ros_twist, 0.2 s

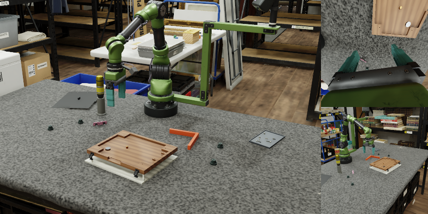R 374 -18 187, 0 0 -100, 99 12 0, 94. Camera 1615 794 731, -84 -41 -36, -44 90 1

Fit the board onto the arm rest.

twist: {linear: {x: -0.018, y: -0.057, z: -0.036}, angular: {x: 0.01, y: 0.00, z: -0.31}}
gripper: {position: 0.094}
